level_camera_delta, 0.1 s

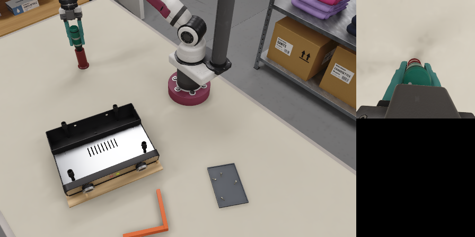R -400 838 1122, 7 94 -32, -98 0 -20, 34. Camera 970, 1 76 65, 100 -1 0

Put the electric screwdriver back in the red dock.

R500508501500500500466
